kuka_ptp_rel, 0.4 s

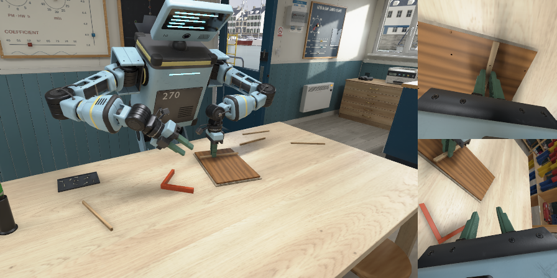R joints 86 64 -69 110 -74 44 -98, 508 -196 932, 27 73 -63, 67 33 67, 40. L joints 98 22 -100 115 68 -82 171, 359 42 795, 0 0 -100, -97 26 0, 10. Torso joints 421. Base. Camera 1265 -634 1321, -76 54 -37, 57 82 3

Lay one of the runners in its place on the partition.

R: PTP_REL {A1 1.68, A2 1.71, A3 -0.93, A4 -4.62, A5 0.62, A6 6.70, A7 11.05}
L: GRIP(0.0)
